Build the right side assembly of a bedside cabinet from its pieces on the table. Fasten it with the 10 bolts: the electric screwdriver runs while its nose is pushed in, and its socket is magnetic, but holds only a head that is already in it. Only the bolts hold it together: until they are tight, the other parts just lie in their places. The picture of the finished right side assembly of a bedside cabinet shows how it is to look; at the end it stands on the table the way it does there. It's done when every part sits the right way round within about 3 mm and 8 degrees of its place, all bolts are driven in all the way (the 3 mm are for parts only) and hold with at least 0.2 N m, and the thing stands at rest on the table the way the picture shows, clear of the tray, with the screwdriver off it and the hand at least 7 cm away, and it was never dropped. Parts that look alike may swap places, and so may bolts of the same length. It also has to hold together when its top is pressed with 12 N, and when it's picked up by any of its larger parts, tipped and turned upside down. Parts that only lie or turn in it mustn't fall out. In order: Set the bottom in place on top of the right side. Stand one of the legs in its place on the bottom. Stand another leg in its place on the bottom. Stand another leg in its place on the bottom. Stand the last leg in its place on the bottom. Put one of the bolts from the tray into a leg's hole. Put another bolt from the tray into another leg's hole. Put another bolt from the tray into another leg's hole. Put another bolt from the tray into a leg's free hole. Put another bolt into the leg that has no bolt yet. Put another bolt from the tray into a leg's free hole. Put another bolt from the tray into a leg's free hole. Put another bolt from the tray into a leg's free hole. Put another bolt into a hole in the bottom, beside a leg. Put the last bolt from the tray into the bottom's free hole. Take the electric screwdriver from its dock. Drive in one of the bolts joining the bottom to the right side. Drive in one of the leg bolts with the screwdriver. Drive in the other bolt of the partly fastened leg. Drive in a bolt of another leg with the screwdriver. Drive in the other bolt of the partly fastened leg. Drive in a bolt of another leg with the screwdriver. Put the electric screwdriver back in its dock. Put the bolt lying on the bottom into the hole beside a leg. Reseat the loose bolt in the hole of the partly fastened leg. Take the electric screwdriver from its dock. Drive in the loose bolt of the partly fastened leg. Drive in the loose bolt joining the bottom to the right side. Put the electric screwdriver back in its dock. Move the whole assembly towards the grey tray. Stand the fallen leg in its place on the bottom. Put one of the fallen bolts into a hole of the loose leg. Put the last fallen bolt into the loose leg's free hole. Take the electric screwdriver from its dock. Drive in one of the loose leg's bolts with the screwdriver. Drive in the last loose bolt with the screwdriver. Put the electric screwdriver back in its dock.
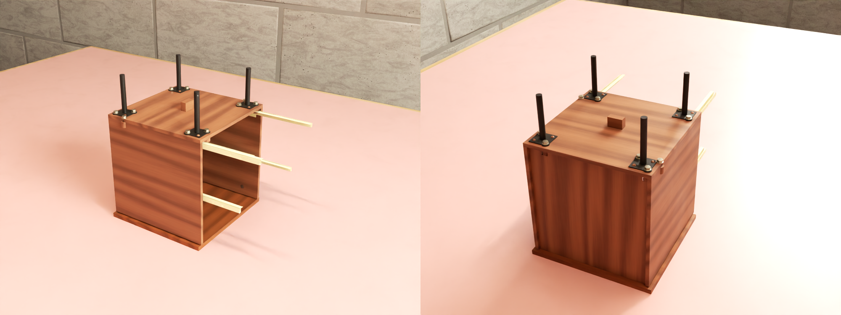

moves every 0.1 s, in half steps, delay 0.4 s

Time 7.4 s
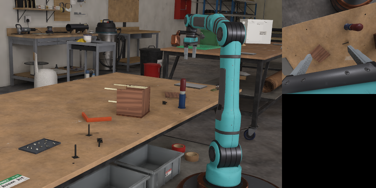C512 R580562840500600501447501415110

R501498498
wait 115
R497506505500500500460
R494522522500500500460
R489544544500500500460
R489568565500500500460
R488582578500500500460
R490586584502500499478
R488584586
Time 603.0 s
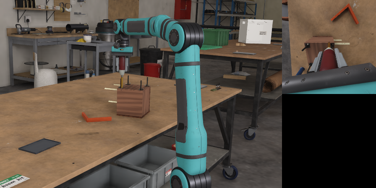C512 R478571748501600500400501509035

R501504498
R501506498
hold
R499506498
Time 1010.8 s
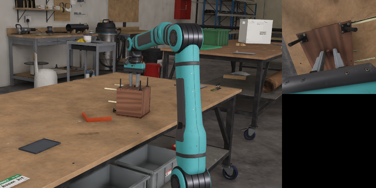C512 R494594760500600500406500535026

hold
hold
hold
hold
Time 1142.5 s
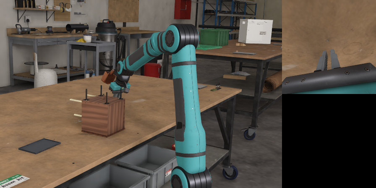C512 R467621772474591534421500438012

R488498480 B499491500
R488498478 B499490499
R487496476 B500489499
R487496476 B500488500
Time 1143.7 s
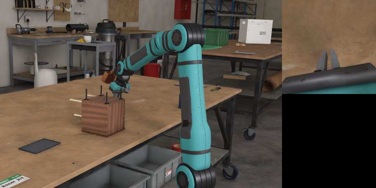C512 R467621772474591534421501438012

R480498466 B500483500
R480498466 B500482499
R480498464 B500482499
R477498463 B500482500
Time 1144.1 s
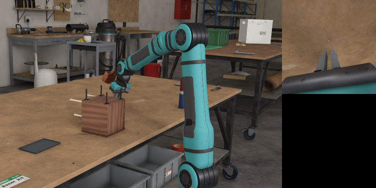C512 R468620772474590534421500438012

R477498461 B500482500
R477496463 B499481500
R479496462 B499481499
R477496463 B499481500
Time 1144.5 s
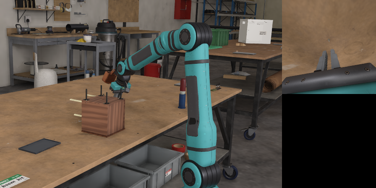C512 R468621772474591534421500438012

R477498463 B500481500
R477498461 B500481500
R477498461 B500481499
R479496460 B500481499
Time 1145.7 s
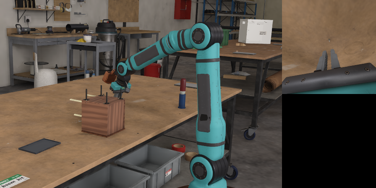C512 R468621773474590534421500439012

R480498464 B500483499
R480498466 B500483500
R481498468 B499484500
R481496470 B499484500
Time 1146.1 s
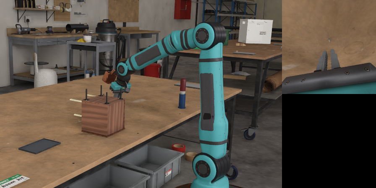C512 R468621773474590534421500439012

R483496469 B499484500
R483498469 B500485500
R484498471 B500486500
R484498471 B500487499
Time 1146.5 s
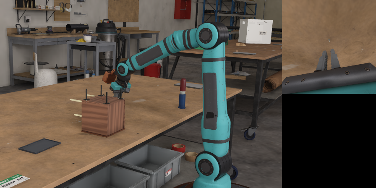C512 R468621773474590534421500439012

R484496473 B500487500
R487498475 B500487500
R485498477 B500488500
R488498478 B500489499
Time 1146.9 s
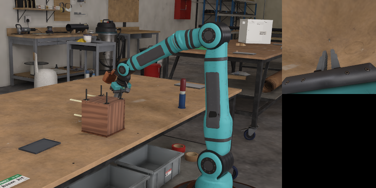C512 R468621773474591534421500439012

R488496480 B500490499
R491496482 B500491500
R491498484 B499492500
R491498484 B499493500
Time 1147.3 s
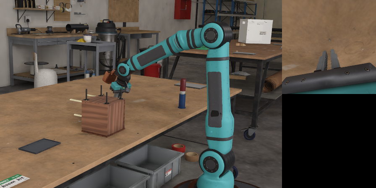C512 R468621773474591534421500439012

R492498486 B500493500
R492498488 B500494500
R495498491 B500495500
R497498490 B500496500
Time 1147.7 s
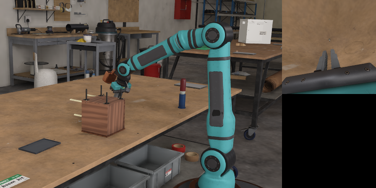C512 R469621773474591534421500439012

R498496492
B500498500
R499496496
hold
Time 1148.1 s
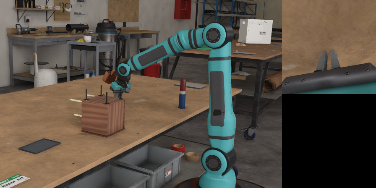C512 R468621773474591534421500439012

hold
R499498498
hold
hold
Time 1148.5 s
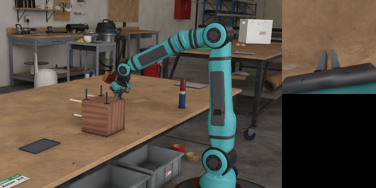C512 R468620773474591534421500439012

R502498499
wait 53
R502502499507502504500
R499508498515502510500
R501514496526504518500
R500516494531504523500
R500516492536506525500
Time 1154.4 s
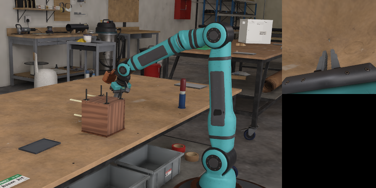C512 R468621773474590534421500439012

R500516492532504525500
R500516492529502521500
R502514493524502518500
R500512494524502518500
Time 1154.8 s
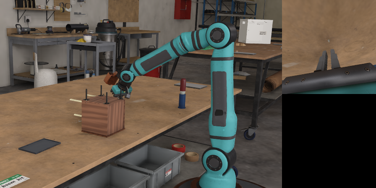C512 R468623772466582547419501441012

R501510496521502517500
R501510496519502516500
R501512496513502511500
R501512496
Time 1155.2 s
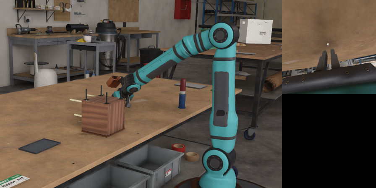C512 R468626771458568560418501442012

R501510498
hold
hold
hold
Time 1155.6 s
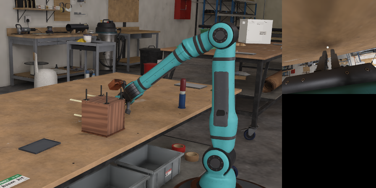C512 R468629770454558567418500443012

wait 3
R502500499
R500504500
R500506500
R500508500
R500506500
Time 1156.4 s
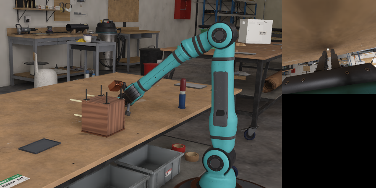C512 R468630770454557568417500444012

R502506499
R502498499
hold
hold
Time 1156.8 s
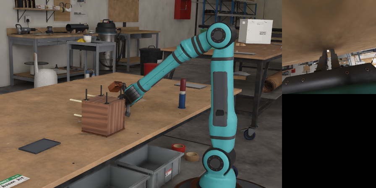C512 R468631770454557568417500444012

hold
hold
hold
hold
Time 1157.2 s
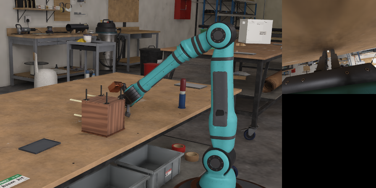C512 R468631770454557568417500444012

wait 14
R500498500
hold
hold
R501500502
hold
hold
hold
hold
R500500500500500500488
hold
hold
hold
hold
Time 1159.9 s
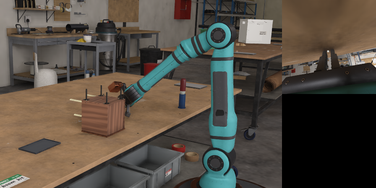C512 R468631770454557568417500444011

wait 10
R498500501500498500514
R498500501500498500512
hold
R500500500
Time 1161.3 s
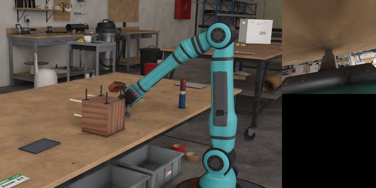C512 R468632770454557568417500444000

hold
hold
hold
hold
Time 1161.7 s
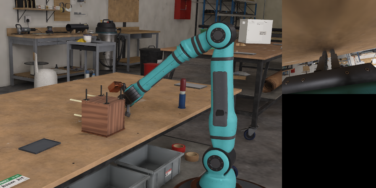C512 R468631770454557567418500443012

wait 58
R501482502498502501500
R499458502496502499500
R499448504490502494500
R502458501482500488500
R501474504477500483500
R501482502474500482500
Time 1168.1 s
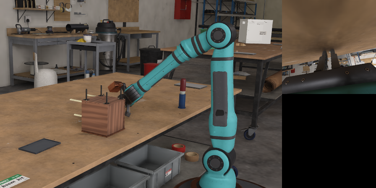C512 R467631770454558567418500443012

R499482502472500481500
R499482502467500478500
R499484502462500475500
R498486501464498475500
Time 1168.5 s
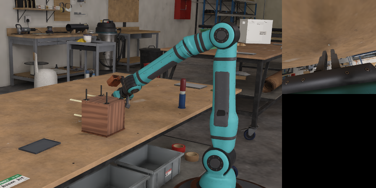C512 R467624771458567561417500444012

R498486499467498478500
R498488499477498483500
hold
hold
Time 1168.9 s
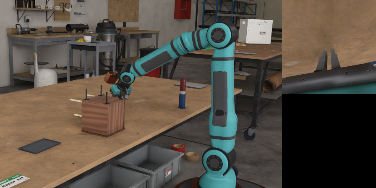C512 R467621772468582547417500444012

hold
hold
hold
hold
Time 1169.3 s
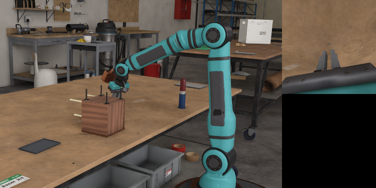C512 R466620772476590535418500443012

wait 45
R502490499502502501500
R500464500509506504500
R499430502517510508500
R496396501526514514500
R497388503534516518500
R491420506539518521500
R487474512541520520500
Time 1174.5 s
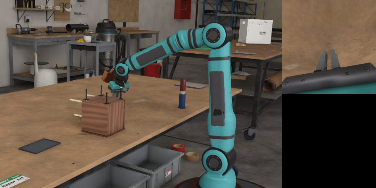C512 R466619772476590537417501444012

R486542516539518521500
R488582516537516521500
R493590512530512519500
R496570507523508515500
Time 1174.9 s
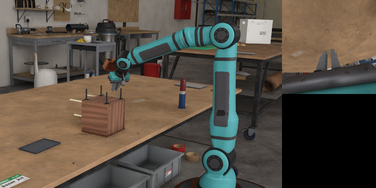C512 R466602773472579554412502452012

R499538502
hold
R502500499
hold
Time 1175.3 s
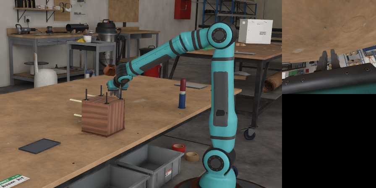C512 R463612775471562573408501462012

hold
hold
hold
hold
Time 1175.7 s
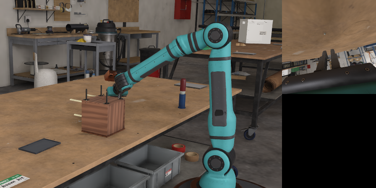C512 R463617776470557576407500463012

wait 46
R502502499
R502524501
R502546501500502500500
R503558503
R501554502
R502538501
R502524499
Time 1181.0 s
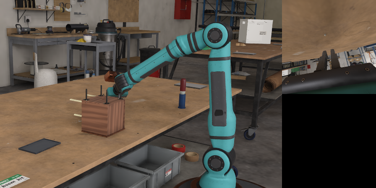C512 R463619776470557576407500463012

R502512499
hold
hold
hold
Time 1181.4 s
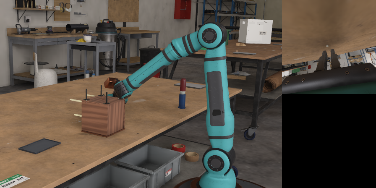C512 R463628776471557576407500464012

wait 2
R502500499
R502502499
R502506499
R502506501
R502504501
R502504501
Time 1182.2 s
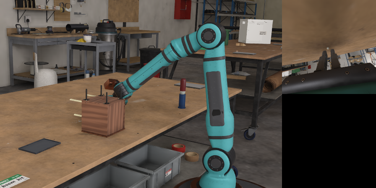C512 R463629776471557576407500464012

R502504499
R502506499
R499504498
R502498499
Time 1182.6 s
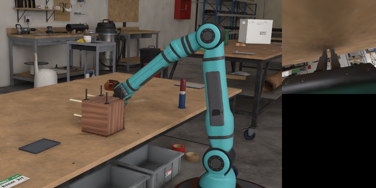C512 R463631776471558576407500464012

hold
hold
hold
hold
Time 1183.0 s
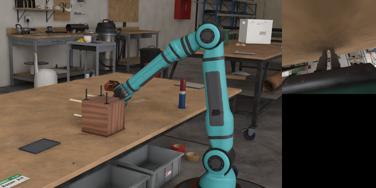C512 R463631776471557577407500464012

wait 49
R500498500
hold
hold
hold
hold
hold
hold
hold
hold
hold
hold
hold
hold
hold
hold
hold
R502498499500500500488
hold
hold
hold
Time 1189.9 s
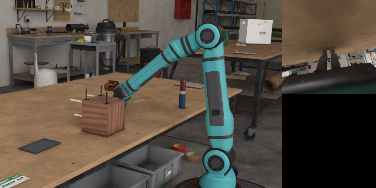C512 R463631776471557576407500464012

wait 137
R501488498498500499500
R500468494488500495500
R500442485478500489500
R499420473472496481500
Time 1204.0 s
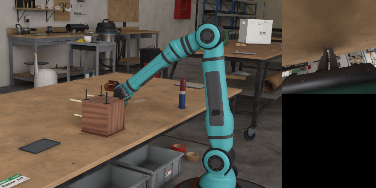C512 R463631776471557576407500464006

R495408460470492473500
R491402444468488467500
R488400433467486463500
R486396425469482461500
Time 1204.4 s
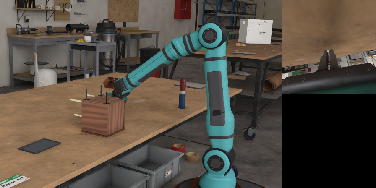C512 R463626775473564572407501464006

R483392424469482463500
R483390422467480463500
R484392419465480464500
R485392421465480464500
